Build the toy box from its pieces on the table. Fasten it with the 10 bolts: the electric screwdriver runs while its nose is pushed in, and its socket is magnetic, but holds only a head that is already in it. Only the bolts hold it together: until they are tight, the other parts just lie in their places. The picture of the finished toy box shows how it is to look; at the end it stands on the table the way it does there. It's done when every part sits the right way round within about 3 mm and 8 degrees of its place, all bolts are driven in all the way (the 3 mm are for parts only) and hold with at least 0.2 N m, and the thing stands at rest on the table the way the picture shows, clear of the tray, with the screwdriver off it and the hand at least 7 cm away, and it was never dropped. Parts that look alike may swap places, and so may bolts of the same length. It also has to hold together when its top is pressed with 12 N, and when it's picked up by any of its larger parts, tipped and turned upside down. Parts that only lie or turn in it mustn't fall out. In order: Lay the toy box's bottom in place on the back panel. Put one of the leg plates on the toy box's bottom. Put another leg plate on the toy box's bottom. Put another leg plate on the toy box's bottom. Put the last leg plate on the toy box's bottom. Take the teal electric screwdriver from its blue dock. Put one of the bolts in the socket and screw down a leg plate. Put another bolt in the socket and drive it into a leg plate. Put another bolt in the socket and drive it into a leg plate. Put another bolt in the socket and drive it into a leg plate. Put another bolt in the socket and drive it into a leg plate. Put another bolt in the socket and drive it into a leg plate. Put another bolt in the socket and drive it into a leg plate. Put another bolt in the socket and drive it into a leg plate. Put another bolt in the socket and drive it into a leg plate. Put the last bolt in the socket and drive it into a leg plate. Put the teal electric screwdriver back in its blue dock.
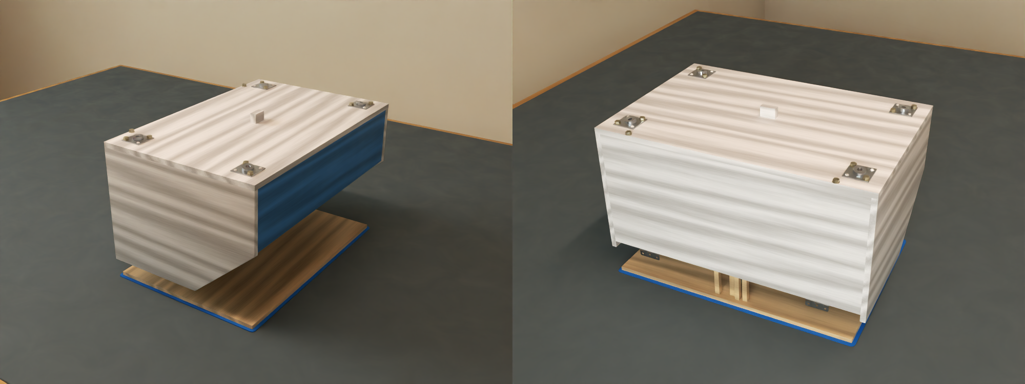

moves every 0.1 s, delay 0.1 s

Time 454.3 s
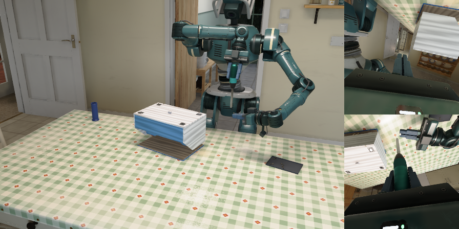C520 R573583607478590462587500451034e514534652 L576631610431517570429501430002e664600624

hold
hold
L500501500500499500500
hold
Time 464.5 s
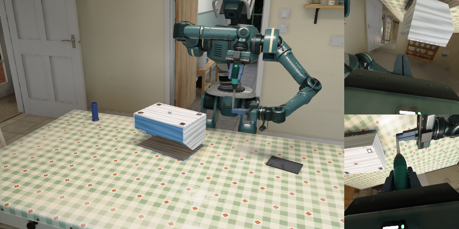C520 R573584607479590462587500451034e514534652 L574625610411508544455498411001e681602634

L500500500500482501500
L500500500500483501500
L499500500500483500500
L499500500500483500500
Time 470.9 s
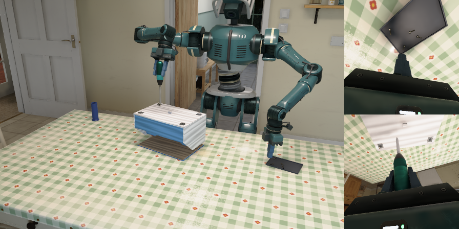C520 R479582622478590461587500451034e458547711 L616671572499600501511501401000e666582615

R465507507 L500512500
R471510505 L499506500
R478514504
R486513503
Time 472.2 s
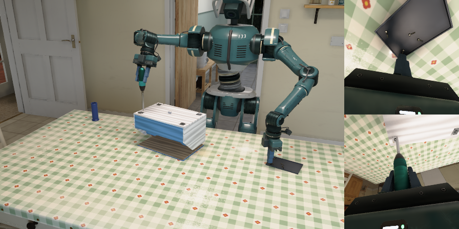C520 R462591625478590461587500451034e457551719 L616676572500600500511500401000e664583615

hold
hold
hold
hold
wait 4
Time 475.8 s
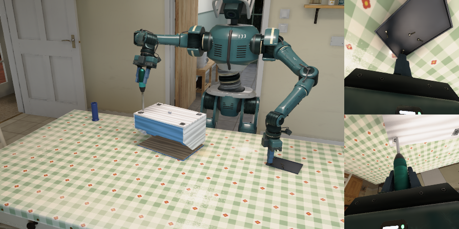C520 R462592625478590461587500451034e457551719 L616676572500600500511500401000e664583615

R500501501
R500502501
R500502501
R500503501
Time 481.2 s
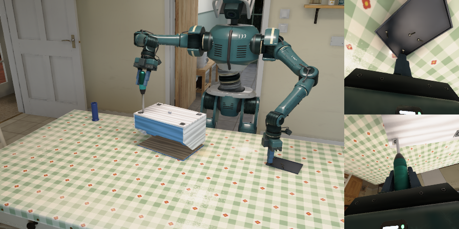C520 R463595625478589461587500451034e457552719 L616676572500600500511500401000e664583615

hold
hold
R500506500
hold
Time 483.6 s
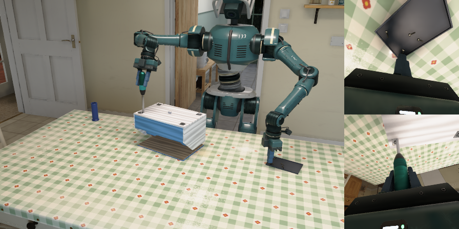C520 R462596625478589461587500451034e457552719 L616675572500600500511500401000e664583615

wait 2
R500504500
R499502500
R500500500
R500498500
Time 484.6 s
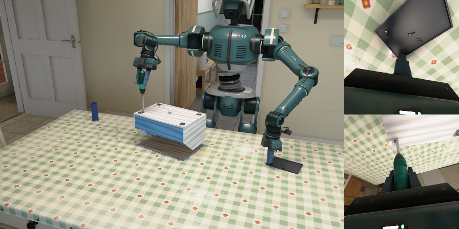C520 R462593625478590461587500451034e457552719 L616675572500600500511500401000e664583615

R500491500
R500494499
R500496500
hold
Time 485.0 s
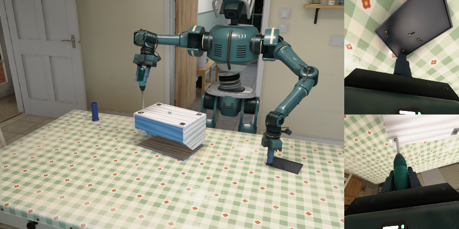C520 R462590625478590461587500451034e457551719 L616676572500600500511500401000e664583615

hold
hold
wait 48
L503500500
L507500500
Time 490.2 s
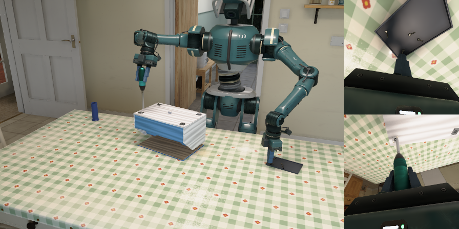C520 R462590625478590461587500451034e457551719 L616676572500600500511500401000e665583615

L509501501
L509501501
L506501501
L503502500
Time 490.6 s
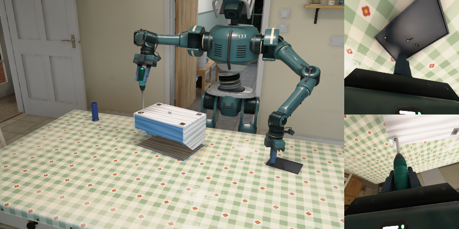C520 R462590625478590461587500451034e457551719 L619676572500600500511500401000e667583616

L501502500
L500502500
L500502500
hold
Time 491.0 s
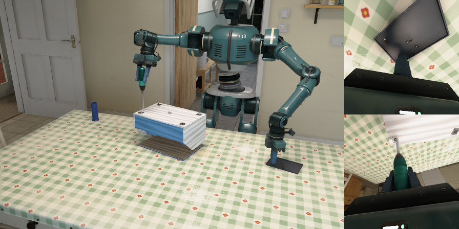C520 R462590625478590461587500451034e457551719 L620677572500600500511500401000e667584616

L503501500
L505501500
L507502501
L507501501
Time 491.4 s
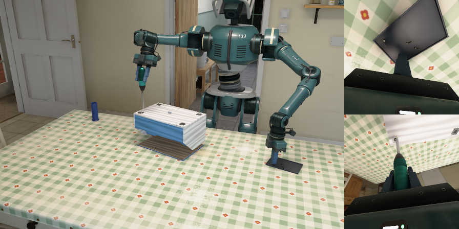C520 R462590625478590461587500451034e457551719 L621677572500600500511500401000e668583616

L508501502
L507501501
L507502501
L507502501
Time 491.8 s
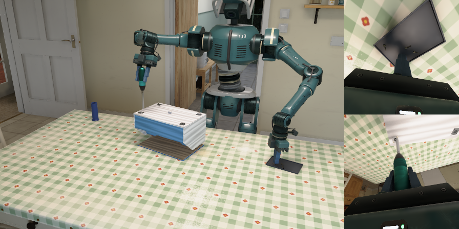C520 R462590625478590461587500451034e457551719 L624677573499600500511500401000e670583617

L507500501
L504498500500500500514
L500497500500500500510
L497496500
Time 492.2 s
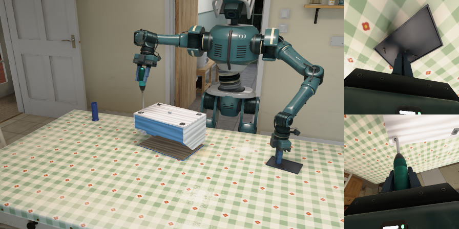C520 R462590625478590461587500451034e457551719 L626676573500600500511500401011e672582617

L495497499
L493499499
L493500499
L494501500
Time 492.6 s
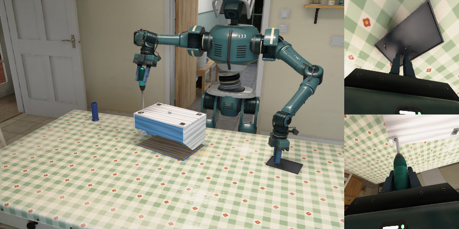C520 R462590625478590461587500451034e457551719 L623676573500600500511500401010e670583617

L496500500
hold
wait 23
L500501500
L499503499
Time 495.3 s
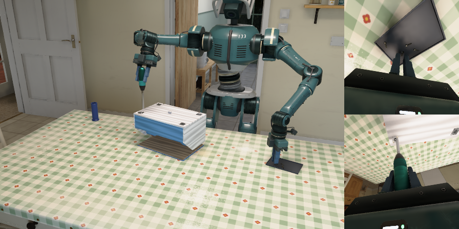C520 R462590625478590461587500451034e457551719 L622676573500600500511500401010e669583617

L499504499
L499505499
L499506500
L499505501
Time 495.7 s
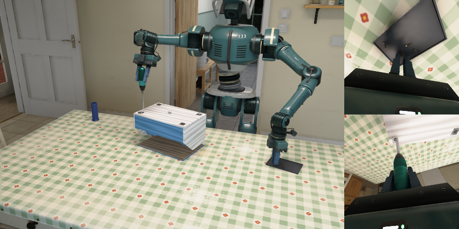C520 R462590625478590461587500451034e457551719 L622678572500600500511500401010e668584617

L499503501
L500501500
hold
L500501500500500500497
L500501500500500500507
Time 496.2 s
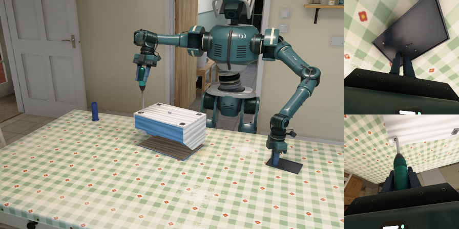C520 R462590625478590461587500451034e457551719 L622679572500600500511500401010e667584617

hold
L500501501500500500497
hold
hold
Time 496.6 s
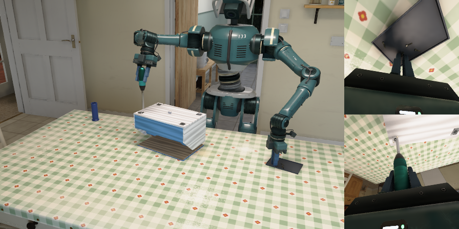C520 R462590625478590461587500451034e457551719 L621679573500600500511500401003e667584617

L501501499
hold
hold
hold
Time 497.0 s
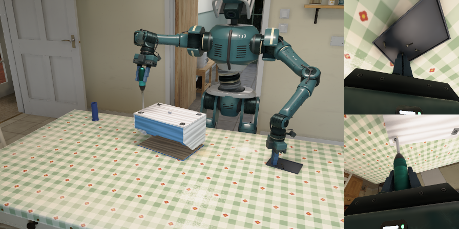C520 R462590625478590461587500451034e457551719 L621679573500600500511500401001e667584617

hold
hold
hold
hold
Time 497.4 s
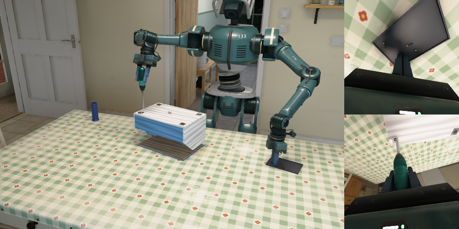C520 R462590625478590461587500451034e457551719 L621679573500600500511500401002e667584617

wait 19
L501500500
R500496500 L501497499
R501494499 L500492499
R506492499 L499484500501502501500
R513491498 L498479502501505501500
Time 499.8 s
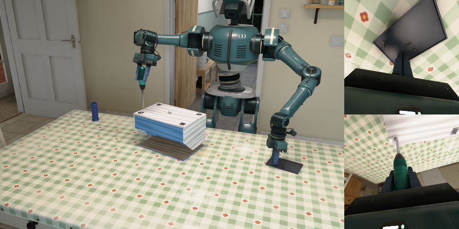C520 R463589625478590461587500451034e457551718 L621675572499600500510501401002e669583616

R522490496500501500500 L495476504502511503500
R530491495 L492478507504519506500
R538494494 L488482510506528509500
R542497493 L485487513506535511500
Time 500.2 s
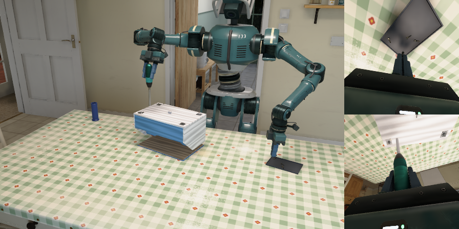C520 R475585623478590462587500450034e458549712 L618666575492599507483505402002e672579617

R543498493500501500500e506491474 L484489514505539514500
R544498493 L484490514504540516500
R544497494 L483490514503541518500
R543496494 L483490515501541520500
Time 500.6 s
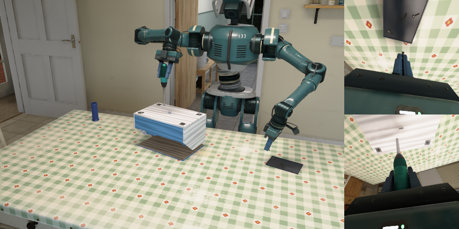C520 R494585620477590462586500449034e461546700 L610662581478595522430500428002e673580617

R541496494500501500500 L483490515500540522500
R542496493 L484489515498539523500
R542496494 L483489514496537525500
R541496495e519489470 L483489514495536526500
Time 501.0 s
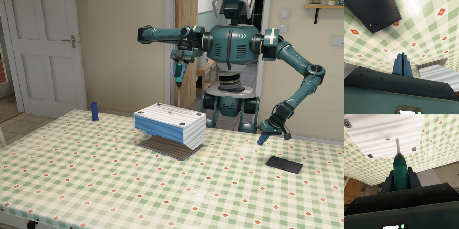C520 R512583617477590462586500448034e468543686 L603657587463586536407470477002e672583618

R541496494500501499500 L483488514494535527500
R542497493 L483487513492534529500
R542497493 L484488514490532530500
R542495493 L484488514489530531500
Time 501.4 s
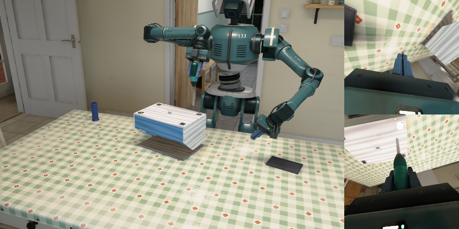C520 R530582614477590462585500447034e478539673 L595652593451573548429435526002e671588620

R542494493 L483487514488529532500
R542495492500501500500 L483487514488528534500
R543495492 L483488514487526535500
R543495493 L484488515485523536500
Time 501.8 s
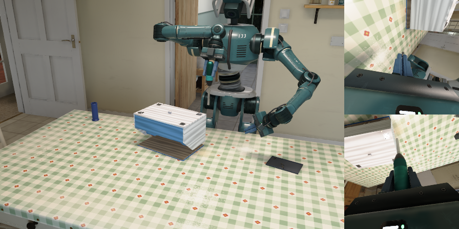C520 R548580611477590463584500446034e492536661 L587646599441556559484421559002e668593621

R542497494499500500500 L484487515484521536500
R539499495499501500500 L484487514484519537500
R533502495 L484487512483517538500
R528504495 L486486512483515537500
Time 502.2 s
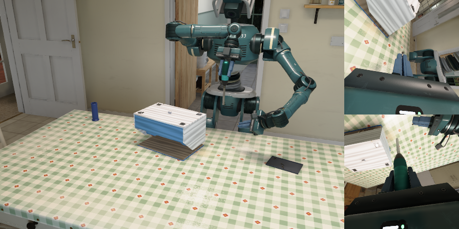C520 R565580608476590463584500445034e507535654 L581639605434536565542445573002e665600624

R523506497 L487484510484511534500
R518507498 L488483509486508530500
R511505499 L491483508489506524500
R506503499 L493483506492505519500
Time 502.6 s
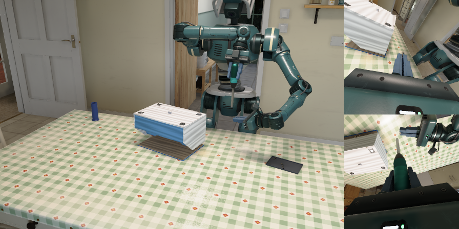C520 R573583607476590462584500446034e514536651 L576632609430520569567486573002e662604627

R503501500 L495487504494503513500
L497491503496502507500
L499496502499501503500
L500499500500500501500
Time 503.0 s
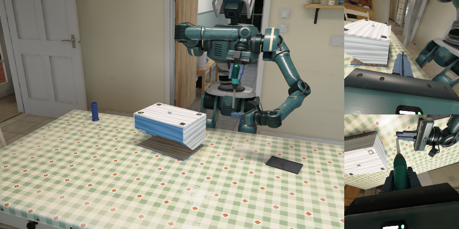C520 R574583607476590462584499446034e515536651 L575628611430515570571499571002e661605627

hold
hold
hold
hold
hold
hold
R500499500
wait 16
L500497500
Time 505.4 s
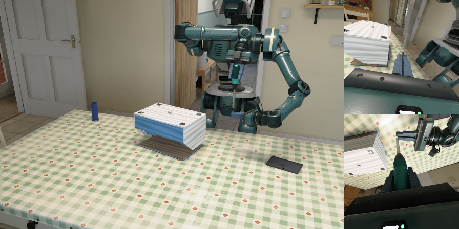C520 R574583607476590462584499446034e515536651 L575628611430515570571499571002e661605628

L500495500500501500500
L501494500
L501494500500501500500
L501494499500501500500
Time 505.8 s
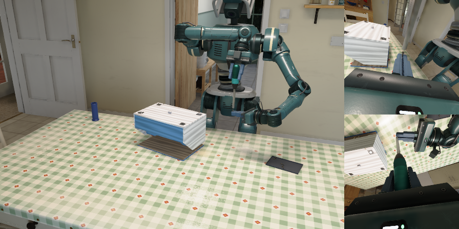C520 R574583607476590462584499446034e515536651 L575626611431515571571499570002e662604627

L500494500
L499496500
L499497500
hold
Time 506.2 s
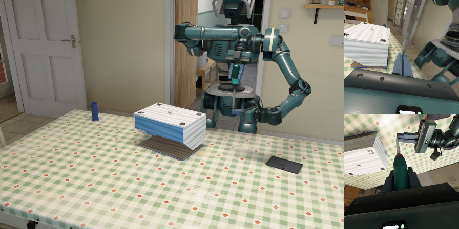C520 R574583607476590462584499446034e515536651 L575624610431515571572499570002e662604627

hold
L501500501
hold
L500499501
R500499500500501500500 L499498501
